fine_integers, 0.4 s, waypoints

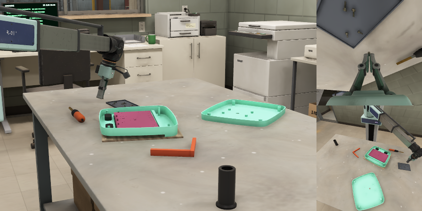R 632 681 46, -29 5 -96, -58 -81 14, 2. Base. Camera 56 -1239 473, 40 89 -23, 91 -41 -1
63188,68051,4611,29054,-9604,-4570,171,0,0,0

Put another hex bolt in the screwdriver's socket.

55806,67801,4758,25131,-15429,-7954,0,0,-10,-1
